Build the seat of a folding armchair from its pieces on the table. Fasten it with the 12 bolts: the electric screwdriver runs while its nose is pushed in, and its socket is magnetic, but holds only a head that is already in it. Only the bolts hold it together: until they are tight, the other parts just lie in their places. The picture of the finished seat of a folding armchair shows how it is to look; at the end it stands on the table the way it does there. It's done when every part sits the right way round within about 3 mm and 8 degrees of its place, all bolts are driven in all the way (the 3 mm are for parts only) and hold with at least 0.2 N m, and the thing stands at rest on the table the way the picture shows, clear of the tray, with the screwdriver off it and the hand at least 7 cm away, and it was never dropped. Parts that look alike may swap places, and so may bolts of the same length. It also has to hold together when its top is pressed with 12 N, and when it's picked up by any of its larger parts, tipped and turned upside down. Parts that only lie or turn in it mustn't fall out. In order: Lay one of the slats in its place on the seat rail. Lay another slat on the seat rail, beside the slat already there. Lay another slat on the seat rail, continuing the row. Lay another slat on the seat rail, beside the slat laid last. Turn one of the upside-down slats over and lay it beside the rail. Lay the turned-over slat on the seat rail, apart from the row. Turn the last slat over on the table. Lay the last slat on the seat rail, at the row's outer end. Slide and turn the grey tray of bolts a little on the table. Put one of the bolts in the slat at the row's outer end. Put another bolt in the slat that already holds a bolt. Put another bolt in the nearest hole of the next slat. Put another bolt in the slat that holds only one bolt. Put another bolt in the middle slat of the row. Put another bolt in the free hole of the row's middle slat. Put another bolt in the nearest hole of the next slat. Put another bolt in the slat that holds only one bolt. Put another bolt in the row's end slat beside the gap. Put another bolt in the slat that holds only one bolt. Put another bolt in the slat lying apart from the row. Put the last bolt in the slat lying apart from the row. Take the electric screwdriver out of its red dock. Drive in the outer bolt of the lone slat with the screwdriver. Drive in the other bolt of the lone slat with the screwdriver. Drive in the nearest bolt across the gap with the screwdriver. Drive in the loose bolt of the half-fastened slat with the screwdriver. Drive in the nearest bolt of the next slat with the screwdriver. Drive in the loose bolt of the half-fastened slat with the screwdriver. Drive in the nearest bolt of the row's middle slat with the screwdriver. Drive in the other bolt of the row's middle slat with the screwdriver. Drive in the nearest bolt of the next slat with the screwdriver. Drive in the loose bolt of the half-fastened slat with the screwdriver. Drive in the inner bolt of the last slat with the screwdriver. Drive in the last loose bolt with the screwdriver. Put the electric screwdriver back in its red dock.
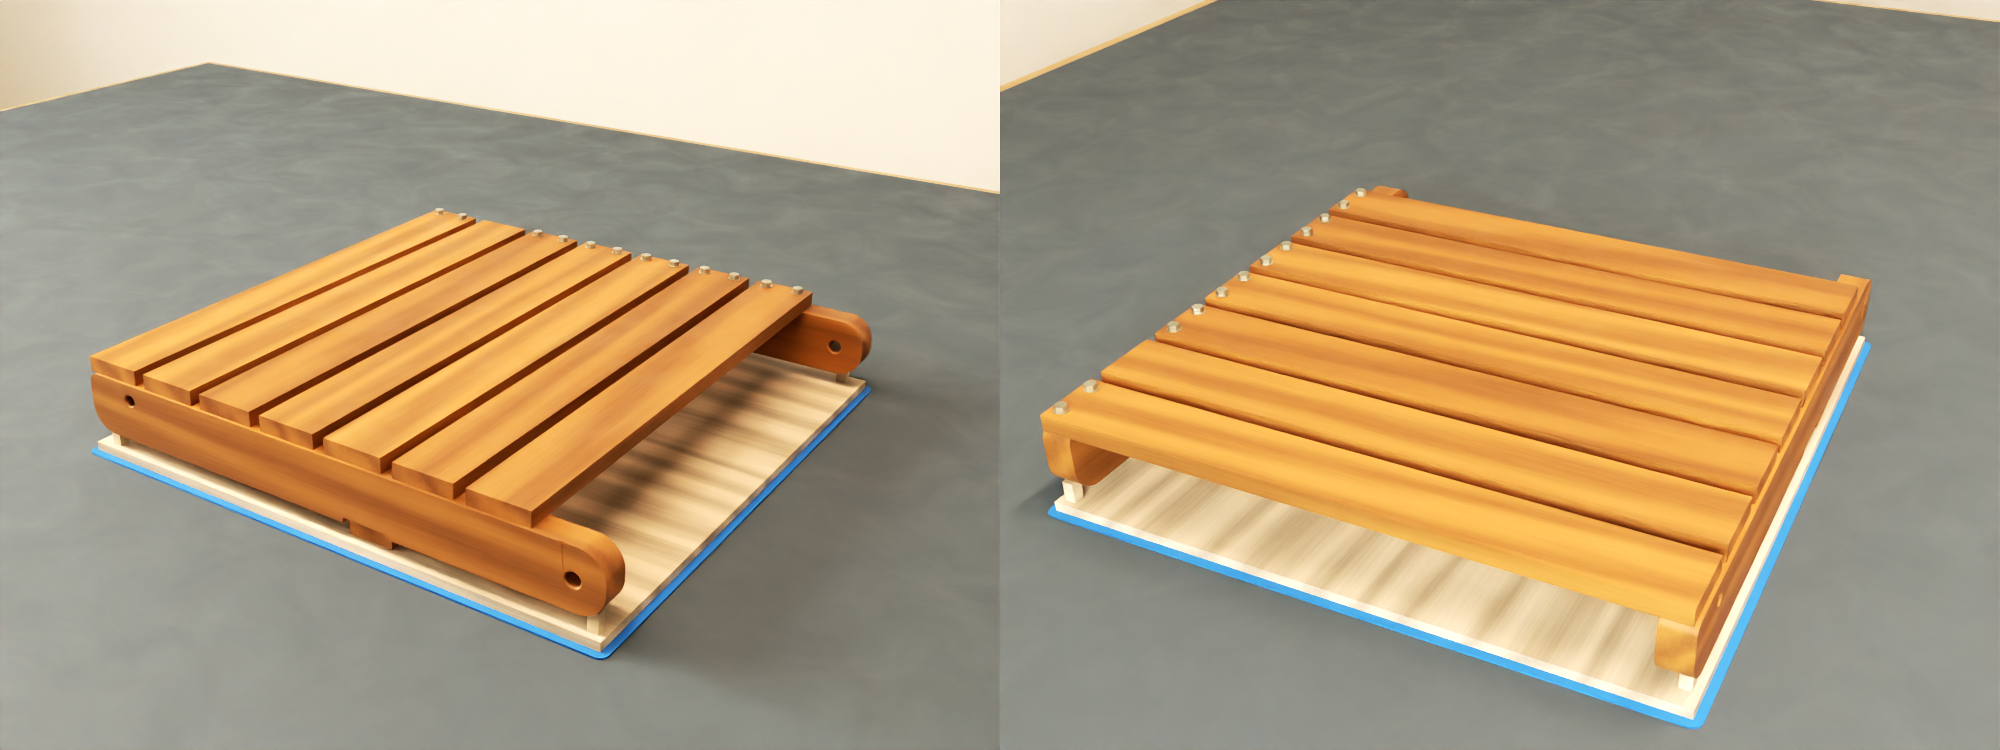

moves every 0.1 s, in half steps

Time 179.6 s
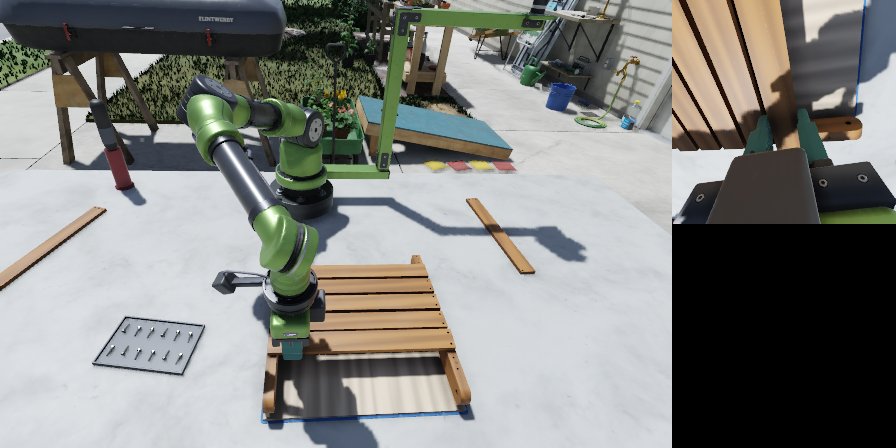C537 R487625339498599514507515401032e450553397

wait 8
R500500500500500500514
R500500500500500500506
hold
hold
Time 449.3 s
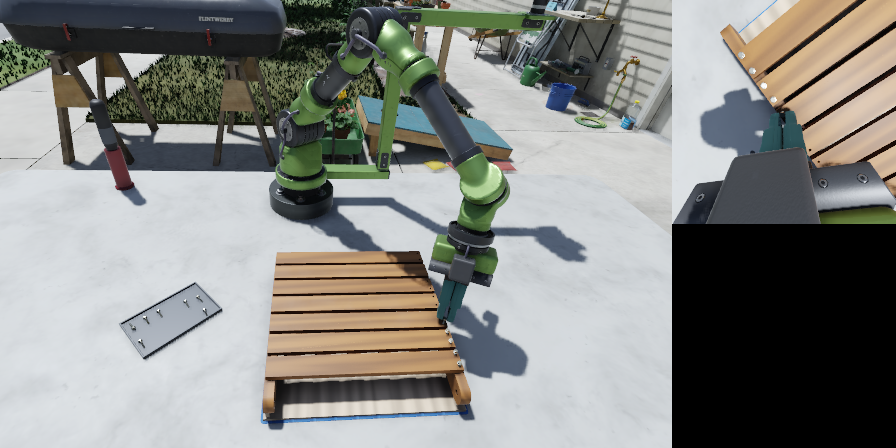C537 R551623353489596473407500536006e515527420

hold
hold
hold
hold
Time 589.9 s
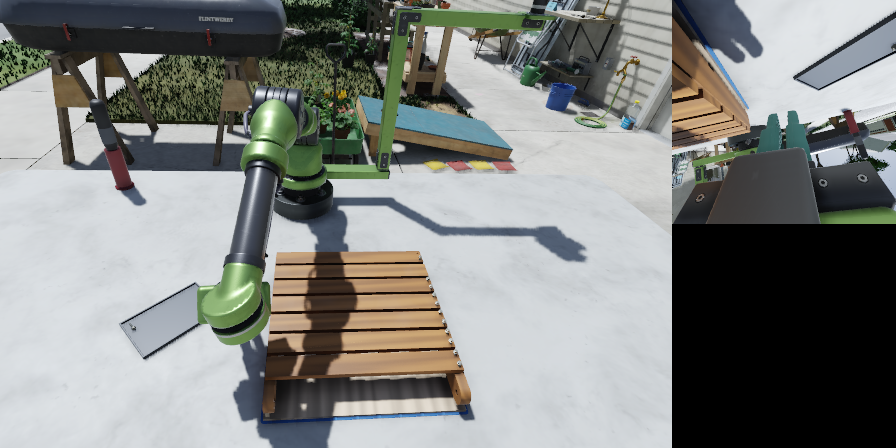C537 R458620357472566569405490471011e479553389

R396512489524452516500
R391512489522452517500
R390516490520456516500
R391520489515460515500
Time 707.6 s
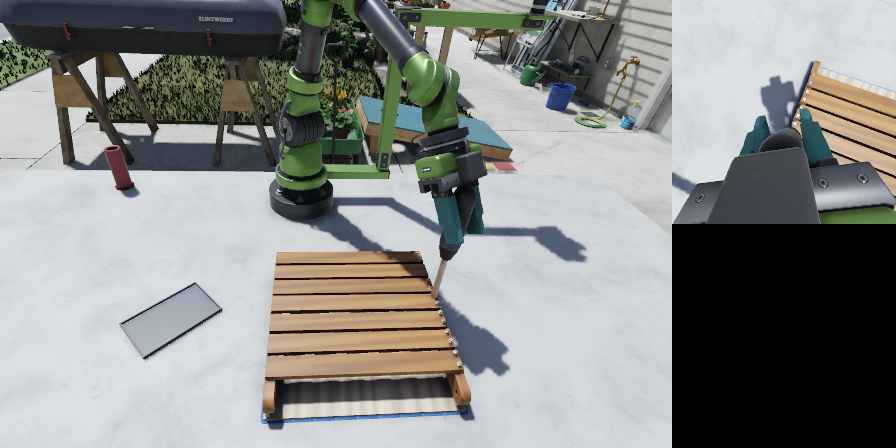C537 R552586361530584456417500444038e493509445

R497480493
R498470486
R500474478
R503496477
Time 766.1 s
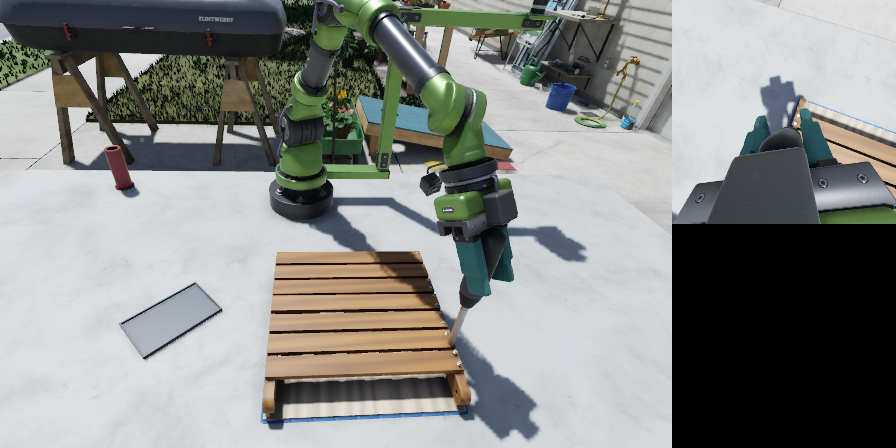C537 R554586336530584456417500444038e501517427

hold
hold
hold
hold
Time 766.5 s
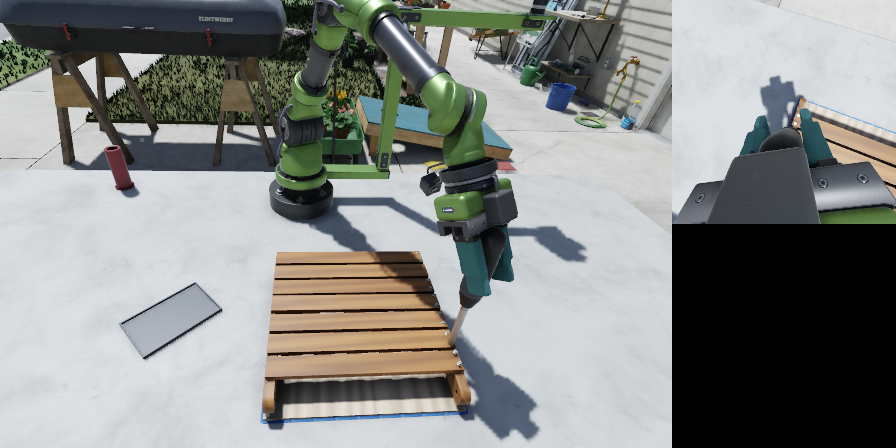C537 R554586336530584456417500444038e501517427

hold
hold
hold
hold
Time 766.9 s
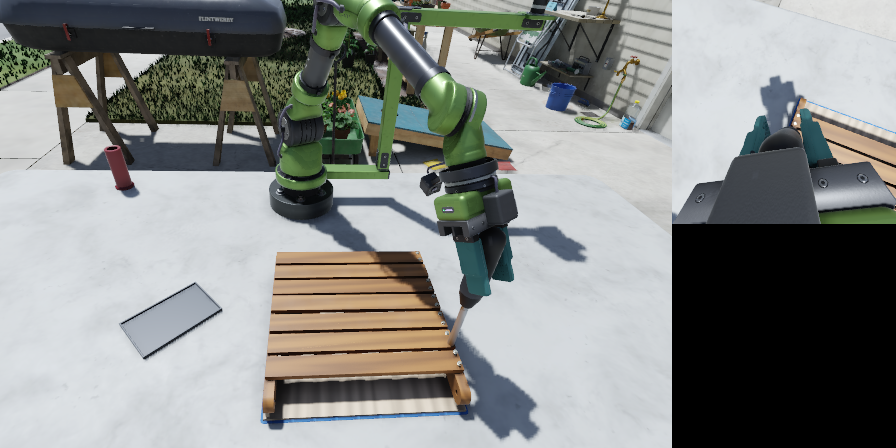C537 R554586336530584456417500444038e501517427

hold
hold
hold
R500504500
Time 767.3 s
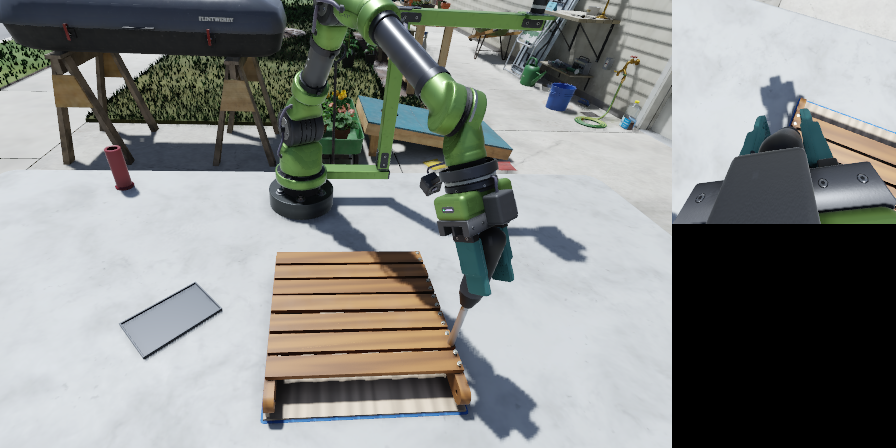C537 R554586336530584456417500444038e501517427

R500496500
R500484500
R498476496
R498472484
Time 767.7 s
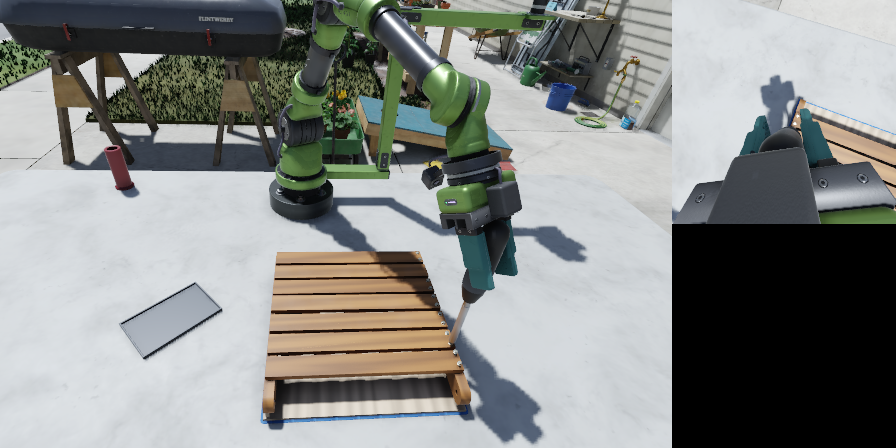C537 R554583335530584456417500444038e501516428

R500484474
R501498478
R501502487
R500502494
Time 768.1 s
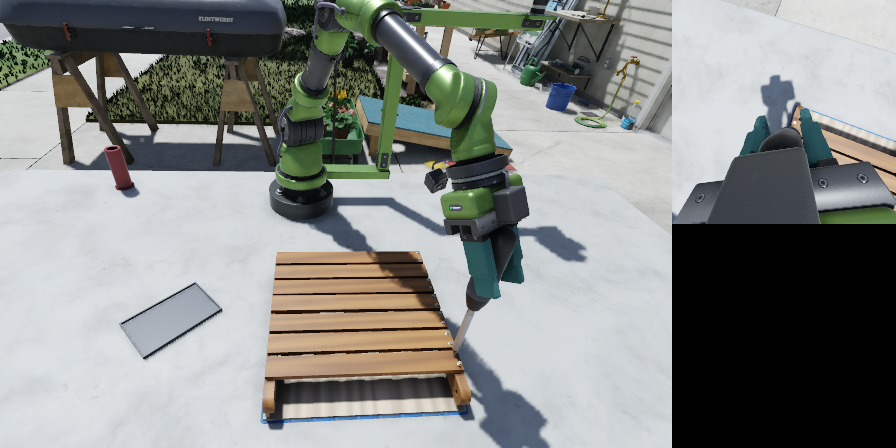C537 R554582331530585456417500444038e502518424

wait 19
R500500500
R502500499
R502502499
R501502502
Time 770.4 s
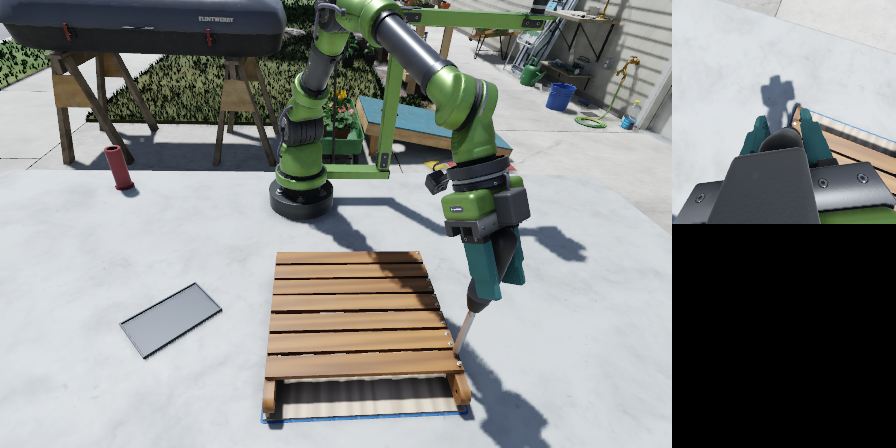C537 R554583331530584456417500444038e502519424

R501506502
R500510500
R498514501
R498518501
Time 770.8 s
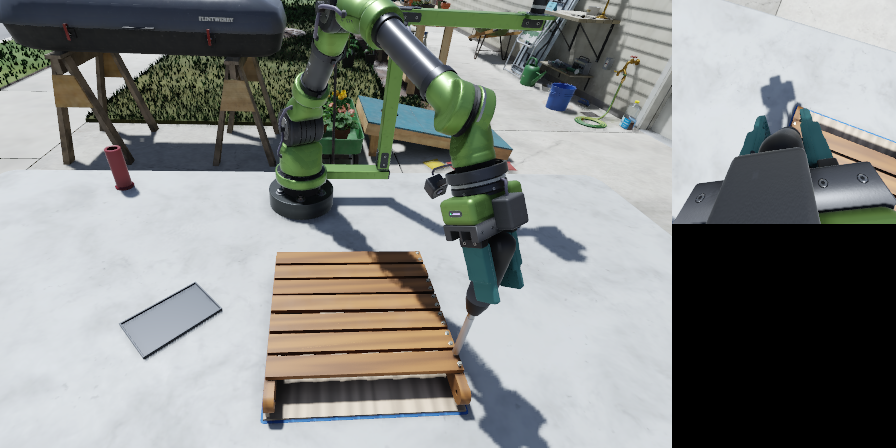C537 R554584331530584455417500444038e502519424

R498516501
R498514501
hold
R500512500
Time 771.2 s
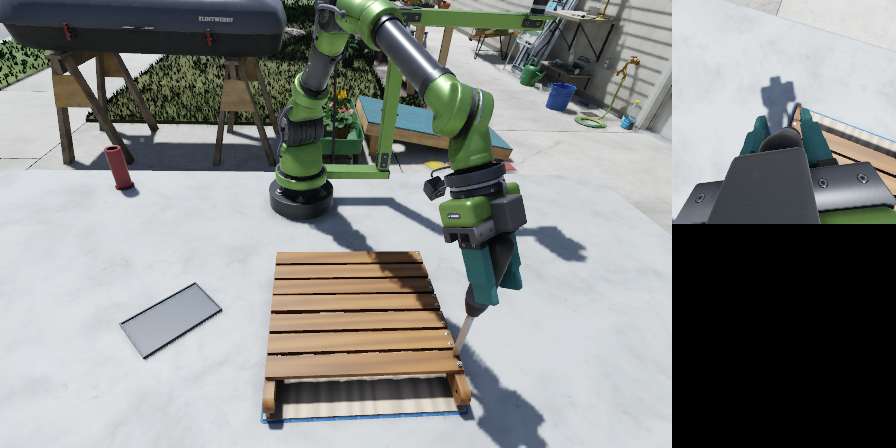C537 R554585331530584455417500444038e502519424

hold
hold
R498514501
hold
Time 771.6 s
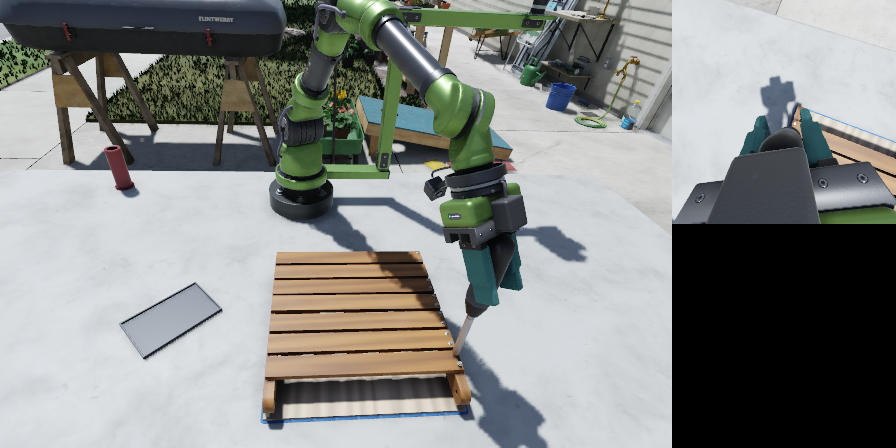C537 R554585331530584455417500444038e502519424

hold
hold
hold
hold
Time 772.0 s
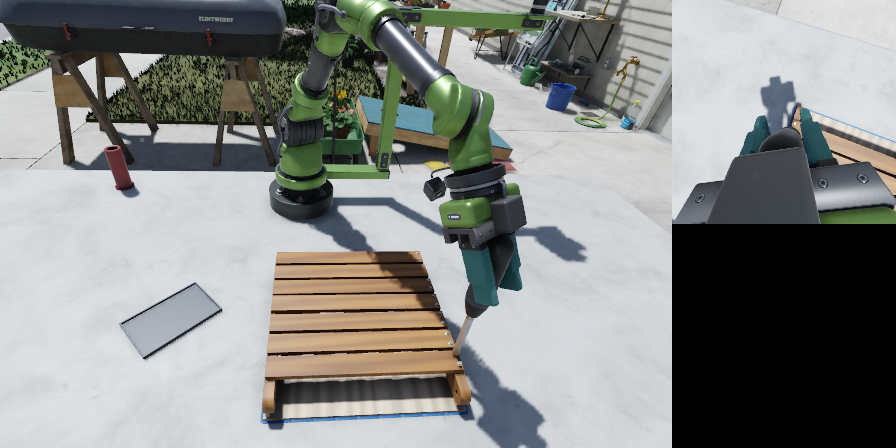C537 R554585331530584455417500444038e502519424

hold
R500514500
hold
hold
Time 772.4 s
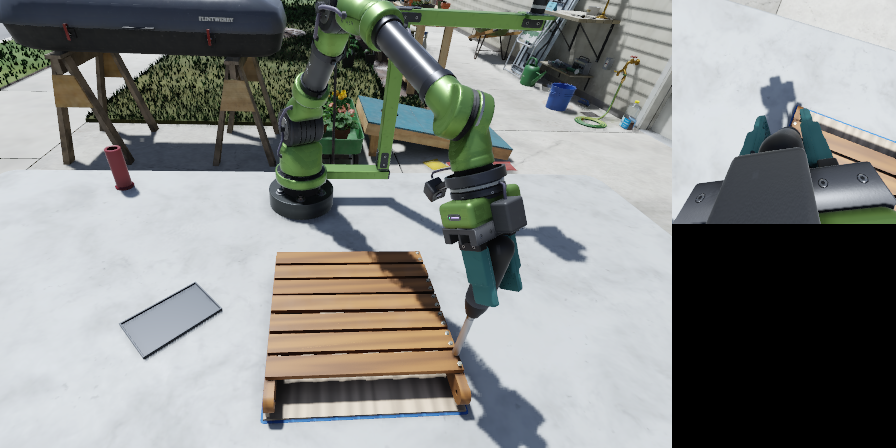C537 R554586331530584455417500444038e502519424

hold
hold
hold
hold
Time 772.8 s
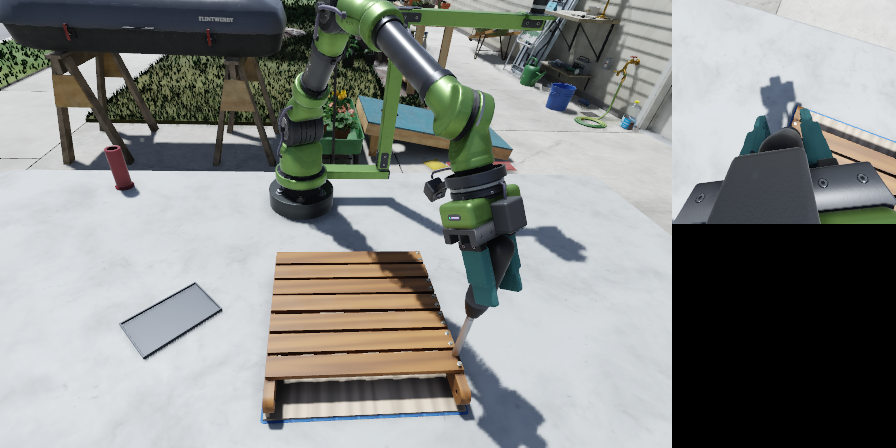C537 R554586331530584455417500444038e502519424

R500514500
hold
hold
hold
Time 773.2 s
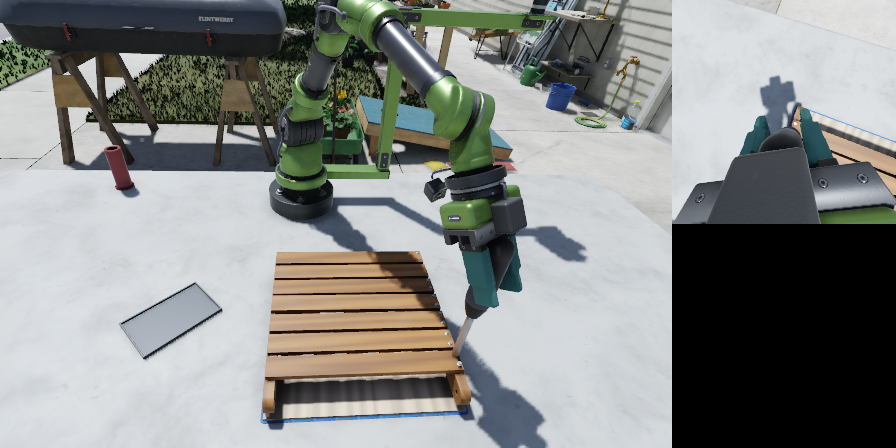C537 R554586331530584455417500444038e502519423

hold
hold
hold
hold
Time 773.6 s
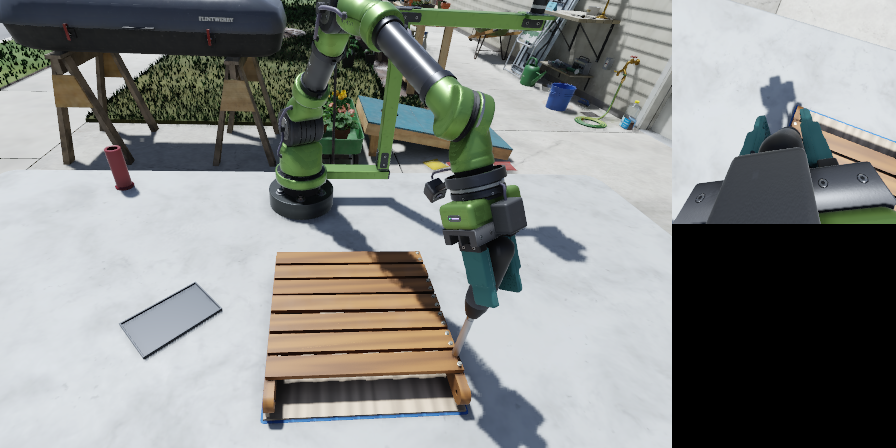C537 R554586331530584456417500444038e502519423

R498512501
hold
hold
hold
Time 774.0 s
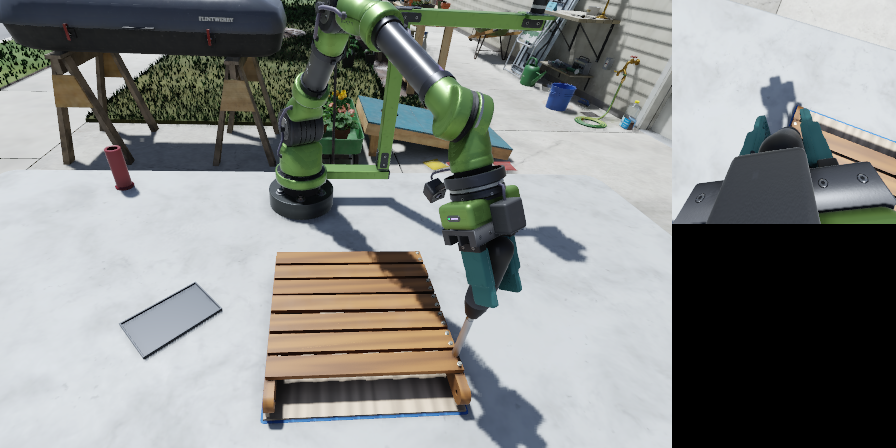C537 R554586331530584455417500444038e502519424

R500514500
hold
hold
hold
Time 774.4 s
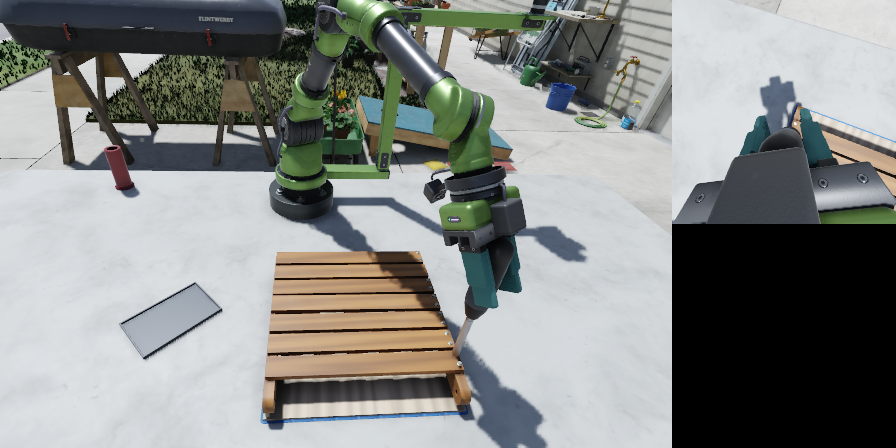C537 R554586331530584456417500444038e502519423

hold
R498512501
hold
hold
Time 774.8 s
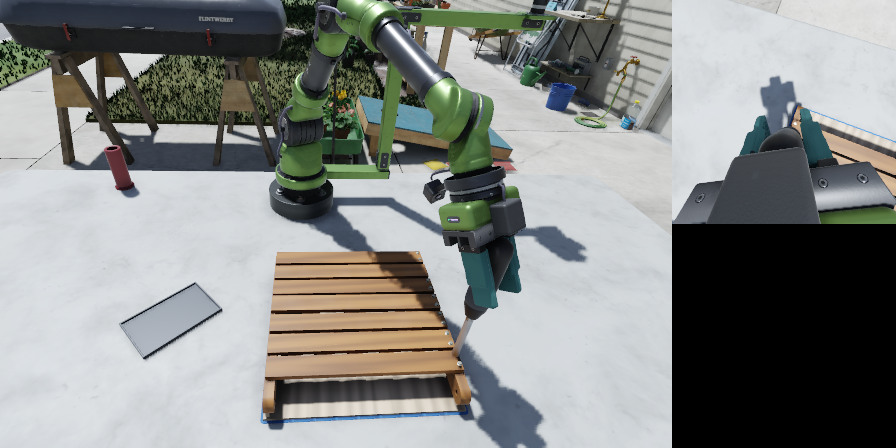C537 R554586331530584455417500444038e502519423

R500512500
R500514500
hold
hold
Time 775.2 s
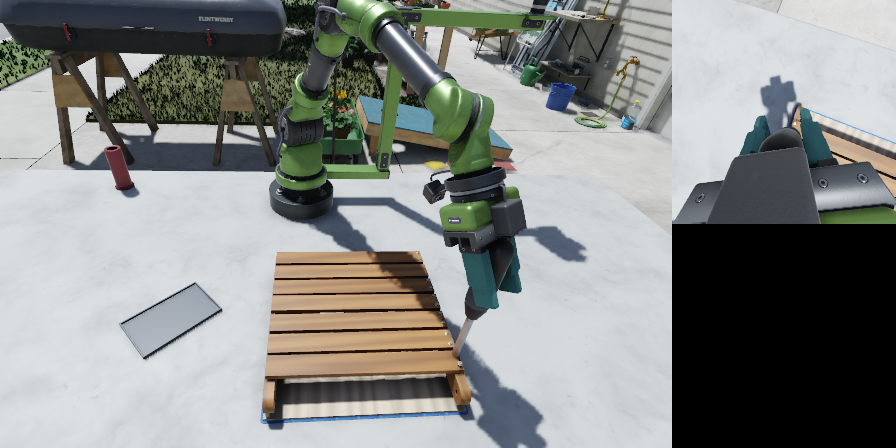C537 R554587331530584456418500443038e502519423

hold
hold
hold
hold
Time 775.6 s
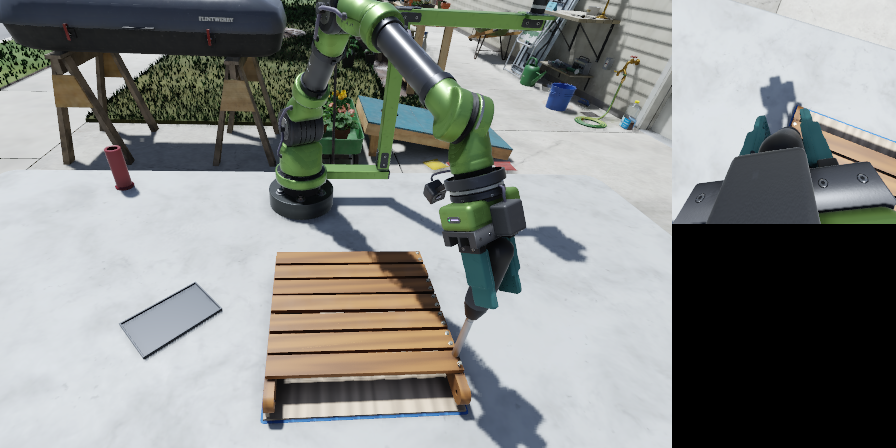C537 R554587331530584456417500444038e502519423

hold
hold
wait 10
R498508501
R498498501
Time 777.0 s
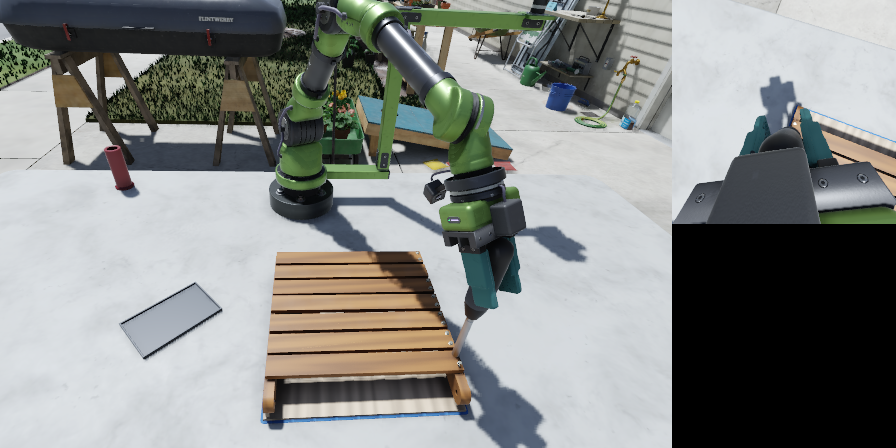C537 R554586331530584455417500444038e502519423

R498486496
R500476489
R500470480
R499486477
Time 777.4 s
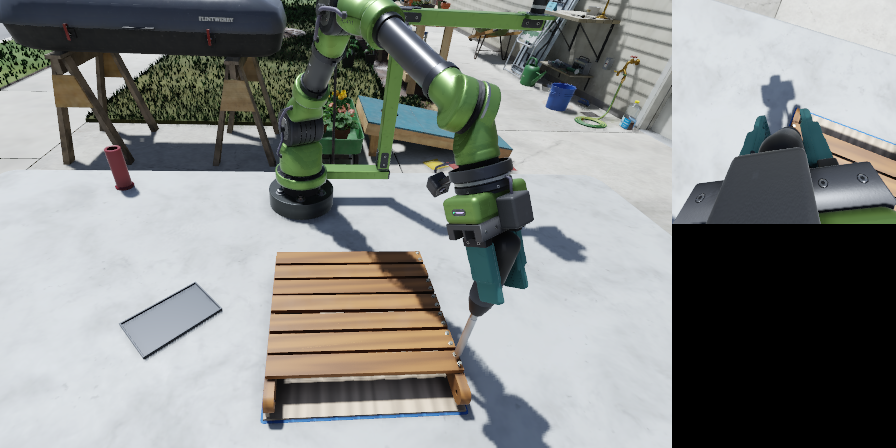C537 R554582329530585456417500444038e502520422

R500502478
hold
hold
hold
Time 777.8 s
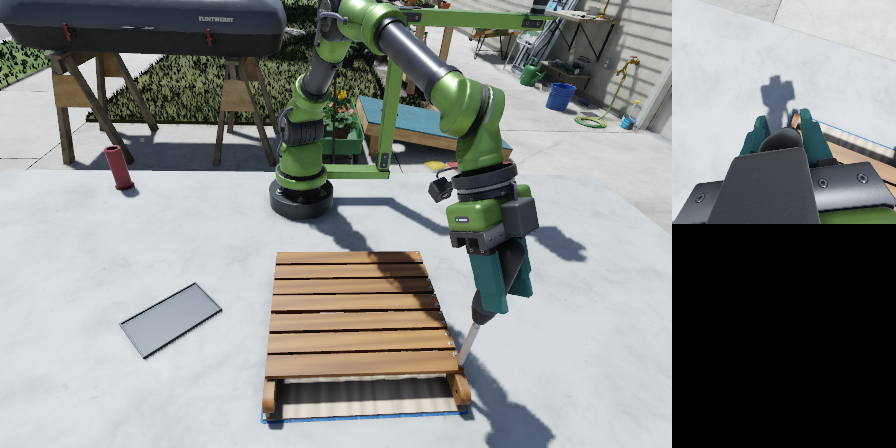C537 R554583326530584456417500444038e503521420

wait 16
R500500500
hold
R500506500
R500512500
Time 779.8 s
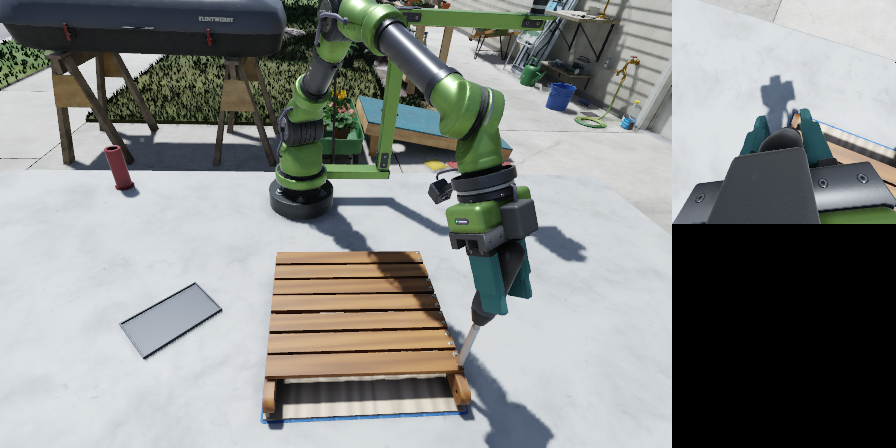C537 R554584326530584456417500444038e503521420

R500516500
R498514501
R498516501
R500514500
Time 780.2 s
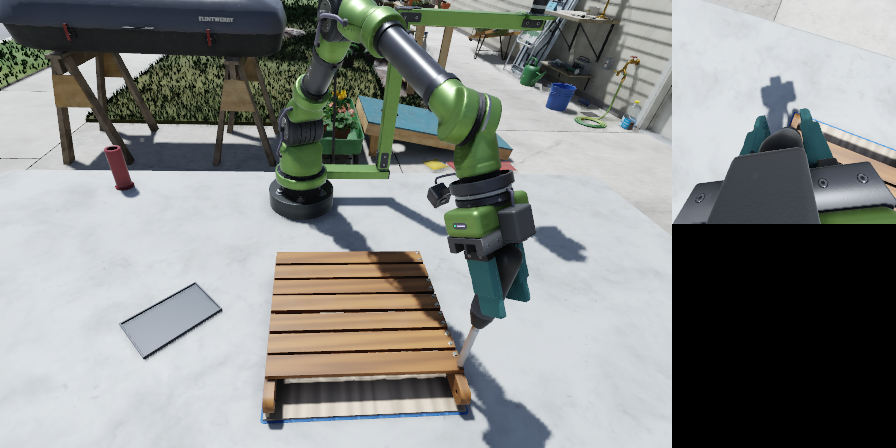C537 R554585326530584456417500444038e503521420

hold
R498512501
R498512501
R498514501
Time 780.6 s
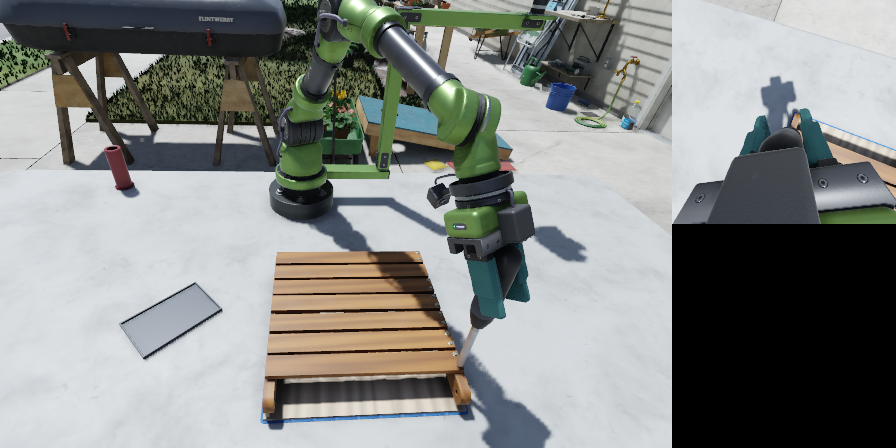C537 R554585326530584455417500444038e503521420

hold
hold
hold
hold
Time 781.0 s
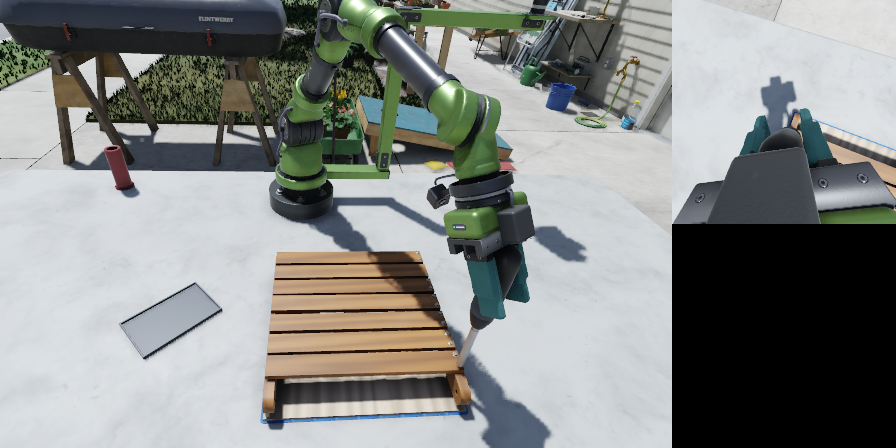C537 R554585326530584455417500444038e503521420

hold
R500514500
hold
hold
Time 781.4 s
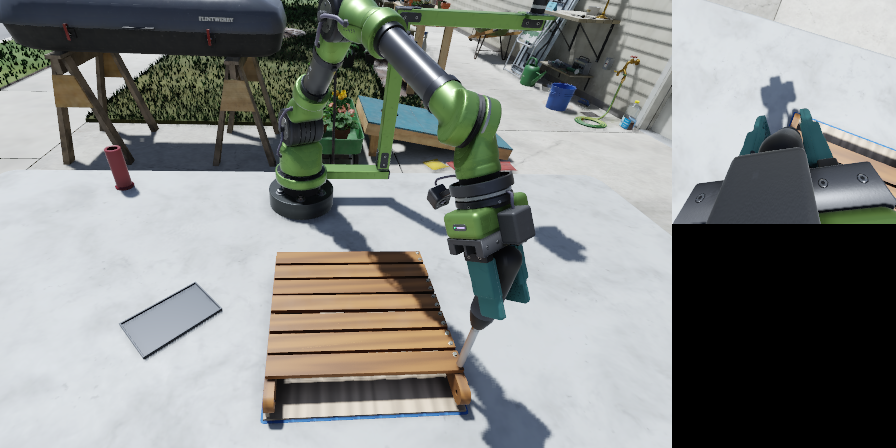C537 R555586326530584455417500444038e503521420

R501512502
hold
hold
hold
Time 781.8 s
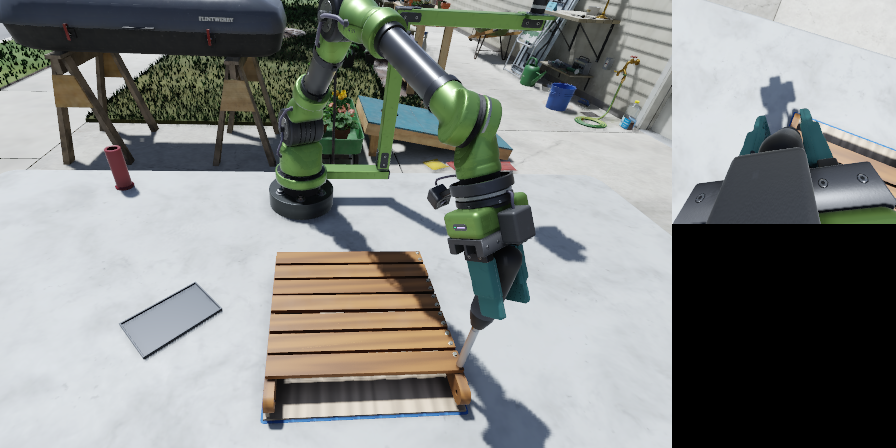C537 R555586326530584455417500444038e503521420

R500512500
hold
R498512501
hold
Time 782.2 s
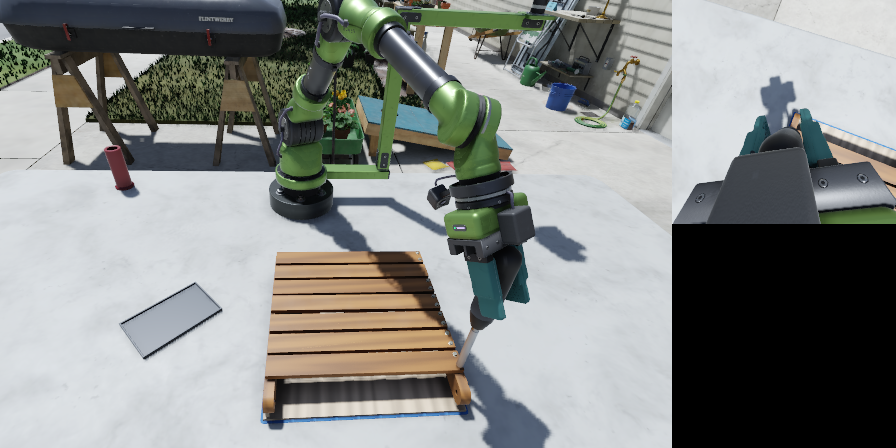C537 R554586326530584455417500444038e503521420

hold
R500512500
R500514500
hold
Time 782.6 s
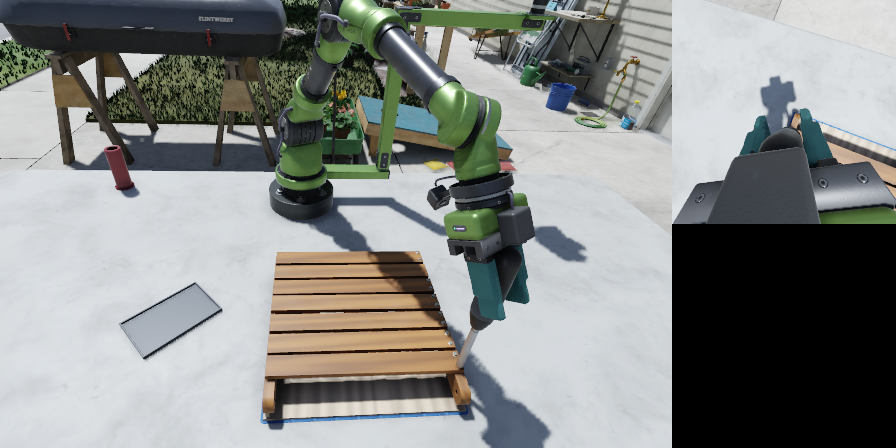C537 R555586326530584455417500444038e503521420

hold
hold
hold
hold
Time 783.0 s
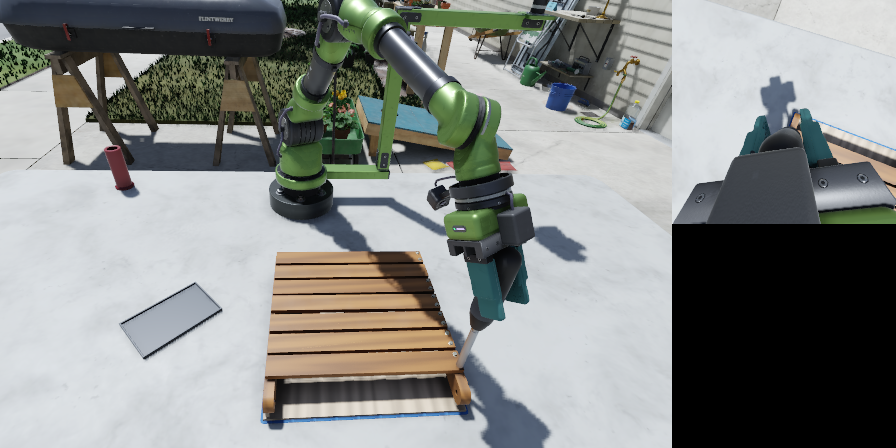C537 R555586326530584455417500444038e503521420

hold
hold
R500512500
hold
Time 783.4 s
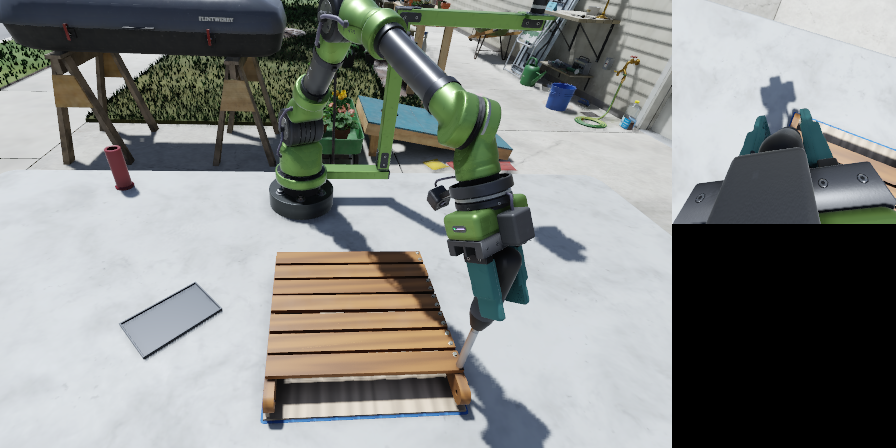C537 R555586326530584455417500444038e503521420

R500514500
hold
hold
hold
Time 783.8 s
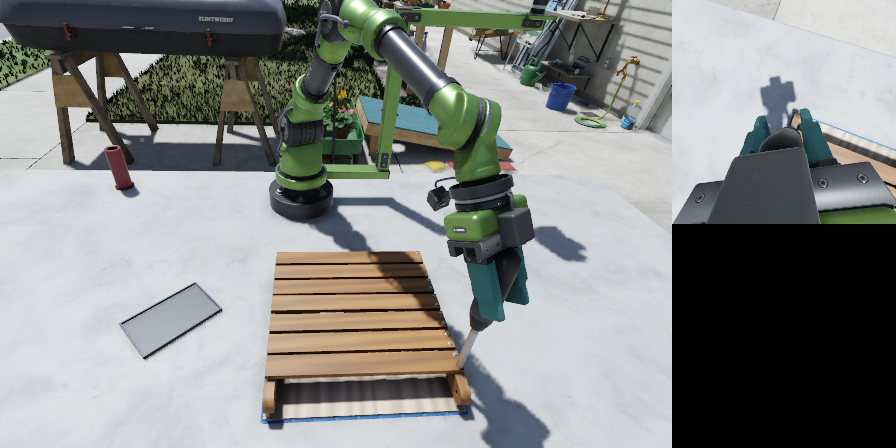C537 R555586326530584456417500444038e503522420

hold
R498512501
hold
hold
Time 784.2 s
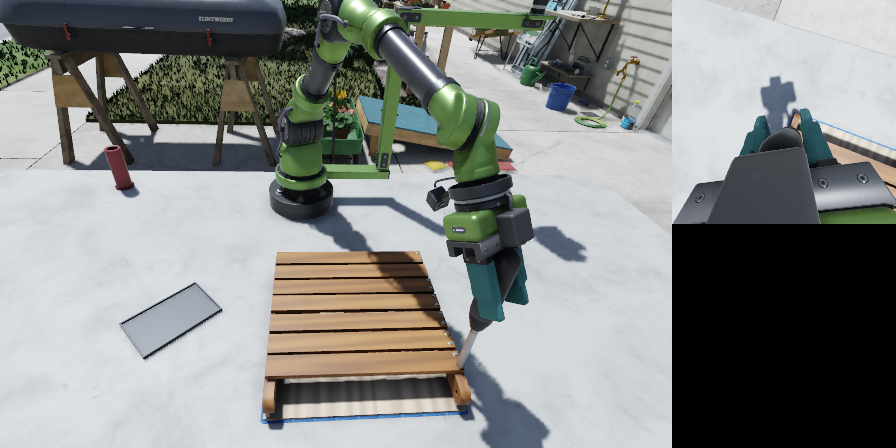C537 R554586326530584455417500444038e503521420

hold
hold
hold
hold
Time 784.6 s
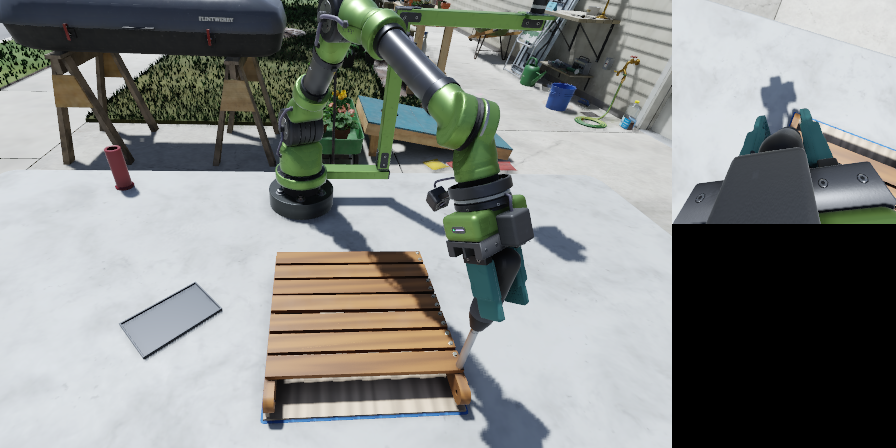C537 R554586326530584455417500444038e503521420

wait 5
R501508502
R501498502
R500488504
R498484512
